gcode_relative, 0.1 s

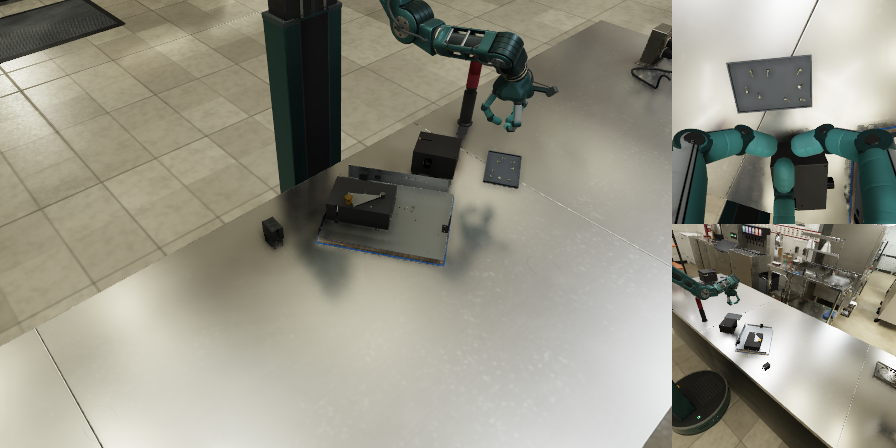R 573 112 155, 1 0 -100, -8 -100 0, 15, tips 0 -16 136, 14 8 137, -14 8 136. Base. Camera 1154 -1002 932, -54 48 -69, 67 74 0

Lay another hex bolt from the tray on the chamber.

G91 G1 X0.2 Y0.0 Z-15.9 A0.0 B0.0 C0.0 S15.6
